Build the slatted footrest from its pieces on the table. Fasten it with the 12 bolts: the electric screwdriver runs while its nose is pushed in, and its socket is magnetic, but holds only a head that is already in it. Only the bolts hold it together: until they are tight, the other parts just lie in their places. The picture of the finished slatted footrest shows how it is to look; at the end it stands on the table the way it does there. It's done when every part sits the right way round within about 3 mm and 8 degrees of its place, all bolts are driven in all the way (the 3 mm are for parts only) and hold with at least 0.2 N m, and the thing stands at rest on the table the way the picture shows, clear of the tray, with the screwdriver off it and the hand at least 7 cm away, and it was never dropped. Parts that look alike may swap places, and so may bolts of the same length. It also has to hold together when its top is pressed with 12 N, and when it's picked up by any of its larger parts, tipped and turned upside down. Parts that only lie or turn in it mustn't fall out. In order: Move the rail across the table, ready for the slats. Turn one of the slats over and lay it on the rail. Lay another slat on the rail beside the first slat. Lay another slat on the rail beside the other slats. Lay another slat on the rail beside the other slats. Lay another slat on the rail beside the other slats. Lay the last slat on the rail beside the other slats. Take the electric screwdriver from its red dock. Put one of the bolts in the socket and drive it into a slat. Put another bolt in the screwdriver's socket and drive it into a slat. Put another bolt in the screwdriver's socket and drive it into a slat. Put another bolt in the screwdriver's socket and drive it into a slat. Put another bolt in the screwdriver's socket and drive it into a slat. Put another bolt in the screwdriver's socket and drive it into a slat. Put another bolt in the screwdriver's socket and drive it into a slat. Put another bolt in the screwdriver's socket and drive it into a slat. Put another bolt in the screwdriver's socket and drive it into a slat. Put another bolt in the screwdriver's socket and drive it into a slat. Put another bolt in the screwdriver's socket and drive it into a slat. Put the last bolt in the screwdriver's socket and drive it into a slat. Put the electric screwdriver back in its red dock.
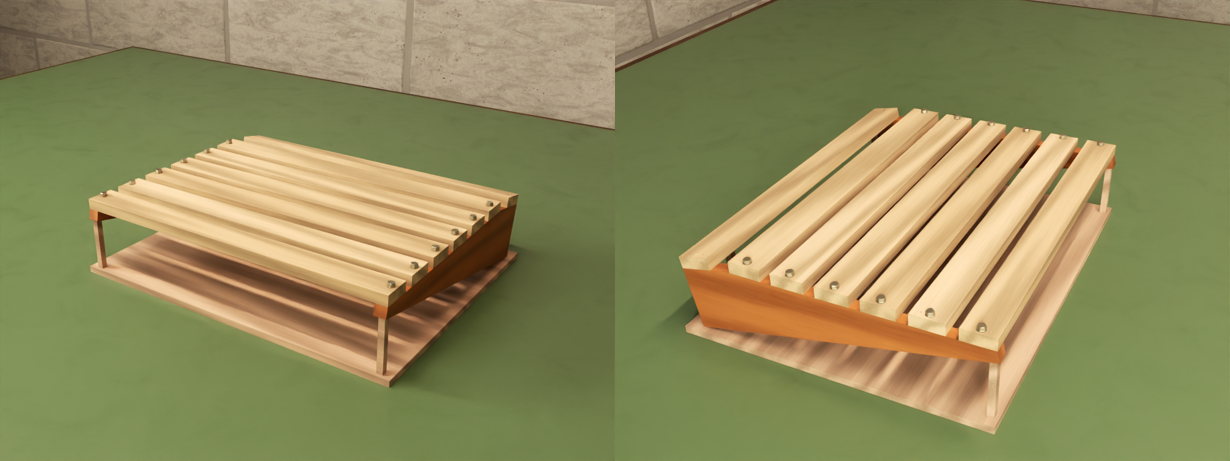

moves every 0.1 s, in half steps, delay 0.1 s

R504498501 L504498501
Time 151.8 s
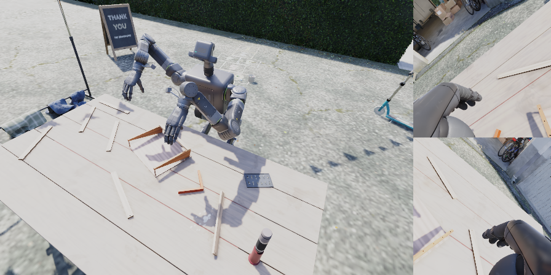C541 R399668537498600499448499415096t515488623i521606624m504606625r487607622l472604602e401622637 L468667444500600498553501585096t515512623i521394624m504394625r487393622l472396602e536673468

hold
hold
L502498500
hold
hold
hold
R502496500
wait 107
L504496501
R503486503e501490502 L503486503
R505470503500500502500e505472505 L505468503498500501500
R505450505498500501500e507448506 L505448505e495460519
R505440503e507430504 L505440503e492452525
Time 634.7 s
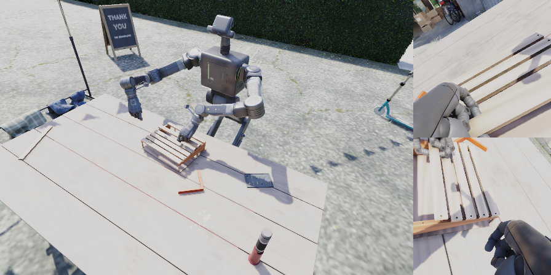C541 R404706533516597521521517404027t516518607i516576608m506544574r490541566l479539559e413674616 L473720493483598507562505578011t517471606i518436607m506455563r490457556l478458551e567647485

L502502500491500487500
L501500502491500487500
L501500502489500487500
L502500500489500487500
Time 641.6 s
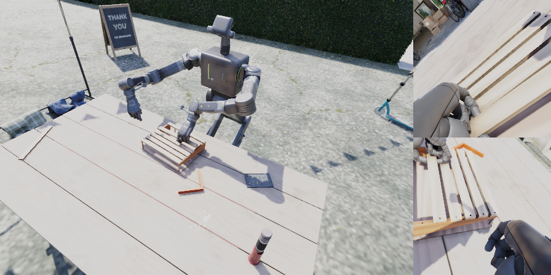C541 R403707534519597518521514403027t516518607i516576608m506544574r490541566l479539559e413675617 L474721494501600493562504578012t516472606i517435607m506455564r490457557l478458552e556645486

Lm500501503r500501503l501501503
Lm500500503r500501503l500501503
L504498499t500501500i500502500m500500503
L507498498m500500503r500501502l500501502
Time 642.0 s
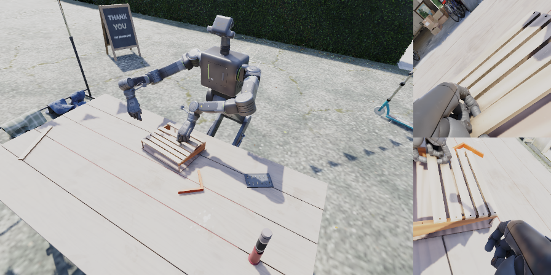C541 R403707534519597518521514403027t516518607i516576608m506544574r490541566l479539559e413675617 L474721494501600494562504578012t517473606i518435607m506456568r490459561l479460555e556645486

L509498496
L512498493t500499500
L512498493m500500501r500500501
L514496493i500501499
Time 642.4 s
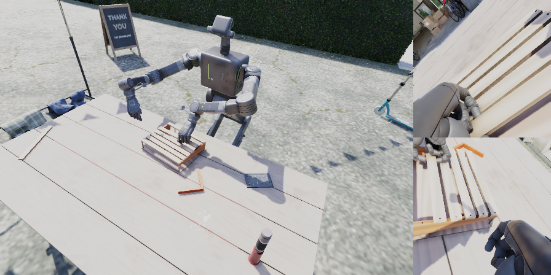C541 R403707534519597518521514403027t516518607i516576608m506544574r490541566l479539559e413675617 L475721493501600493563504578013t517474607i518435608m506456570r490460562l479461556e558645486

L514496493r500500501l500500501
L513496491
L510498494i500501500
Lt500501500i500500501r500500499l500500499
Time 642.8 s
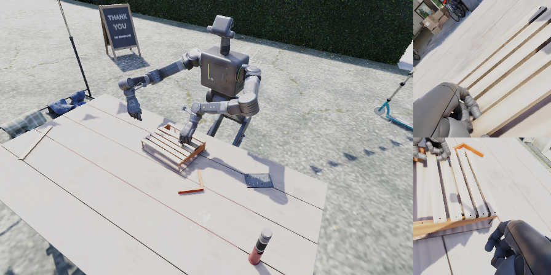C541 R403707534519597518521514403027t516518607i516576608m506544574r490541566l479539559e413675617 L477721491501600493562504578013t517473607i518435607m506456571r490459563l478461557e560644486

L505498495t500502500i500499500l500500499
L506496491t500503500i500498500
L508494492
L510496492e509492498
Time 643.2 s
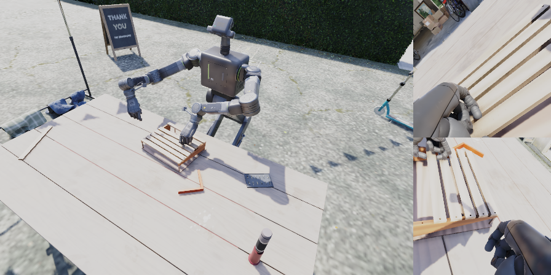C541 R403707534519597518521514403027t516518607i516576608m506544574r490541566l479539559e413675617 L478721490501600493562504578016t517476607i518433608m506456571r490460562l478461556e562644485

L510498494t500499500i500499500r500500501l500500501
L508498492m500500502r500500502l500500502
L508498494
L508498492m500500502r500500502
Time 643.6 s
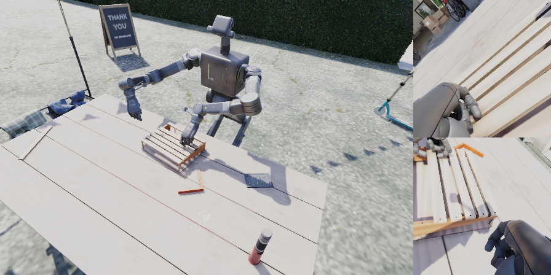C541 R403707534519597518521514403027t516518607i516576608m506544574r490541566l479539559e413675617 L480721488501600494563504578016t517475607i517432608m506456572r490460564l478461558e564643485

L510498494r500500502l501500501
L510496492m500500501
L508496492m500500501
L508498494m500500501l500500501
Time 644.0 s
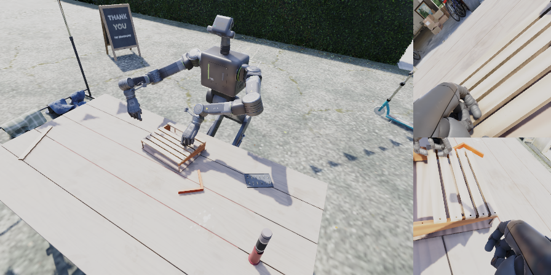C541 R403707534519597518521514403027t516518607i516576608m506544574r490541566l479539559e413675617 L481721487501600494563504578016t517475607i517432608m506456573r490460566l479461559e566643485

L504498499
L500498506
L497498512
L499500514
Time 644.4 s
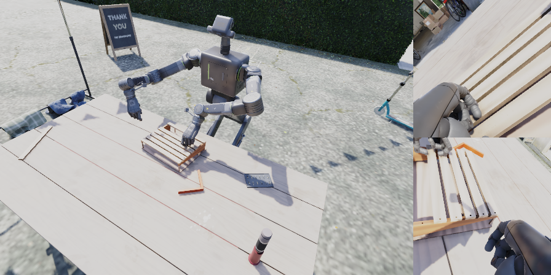C541 R403707534519597518521514403027t516518607i516576608m506544574r490541566l479539559e413675617 L481721487501600494563504578016t517475607i517432608m506456574r490460566l479461560e566643485

L499498512
L497498512
L494498509
L494498509
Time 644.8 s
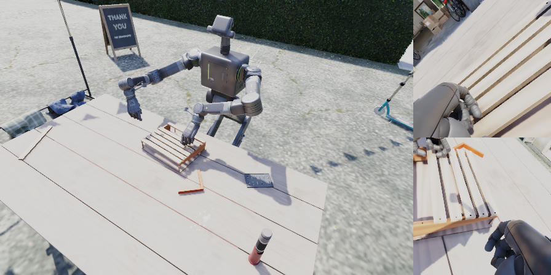C541 R403707534519597518521514403027t516518607i516576608m506544574r490541566l479539559e413675617 L480721489501600494563504578016t517475607i517432608m506456574r490460566l479461560e564644485

L494498507
L496498507
L496498507
L496498509
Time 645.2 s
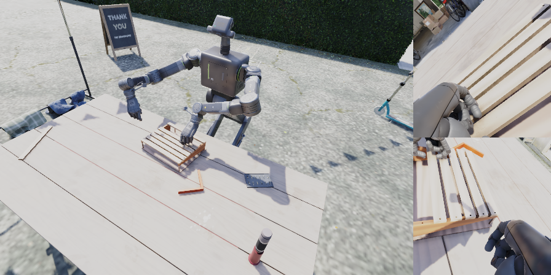C541 R403707534519597518521514403027t516518607i516576608m506544574r490541566l479539559e413675617 L479721490501600493562504578016t517475607i517432608m506456574r490460566l479461560e562644485

hold
hold
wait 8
Lt499503500i499496500
hold
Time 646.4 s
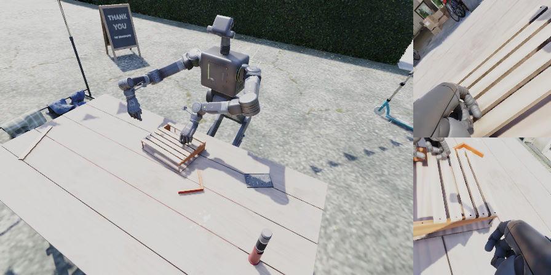C541 R403707534519597518521514403027t516518607i516576608m506544574r490541566l479539559e413675617 L478721491501600494563504578016t517475607i517432608m506456574r490460566l479461560e561644485

Lt499503500
hold
hold
L502494500
L502488500e500488500
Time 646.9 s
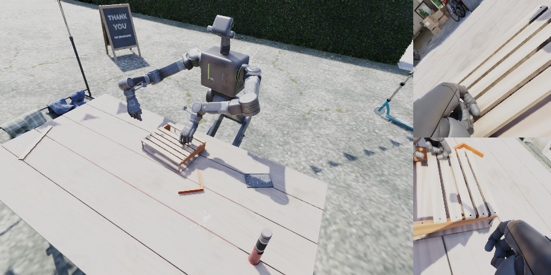C541 R403707534519597518521514403027t516518607i516576608m506544574r490541566l479539559e413675617 L478721491501600494563504578021t516479607i517428608m506456574r490460566l479461560e561644485

L504478499500502500500
L510468494502504500500
L525462484506506501500
L544462474508510500500
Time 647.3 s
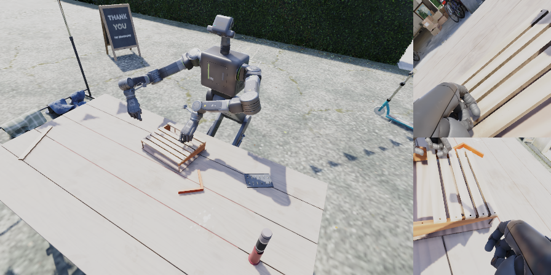C541 R403707534519597518521514403027t516518607i516576608m506544574r490541566l479539559e414675617 L479716491501600494564504577021t516479607i517428608m506456574r490460566l479461560e565640485

L564468458513514499500e592470494
L577476449517518498500
L585482441519522499500
L587488439519524499500
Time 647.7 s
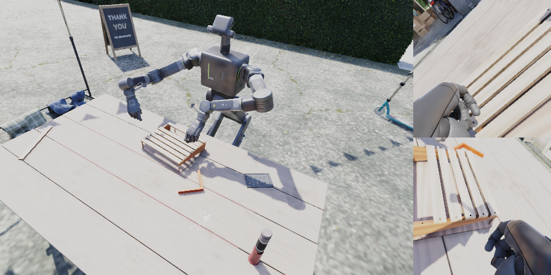C541 R403707534519597518521514403027t516518607i516576608m506544574r490541566l479539559e414675617 L489711484502600502570497571021t516479607i517428608m506456574r490460566l479461560e580636484

L592488438519524497500
L589488442519522497500
L581486448517520498500
L566488457515518500500e549498517
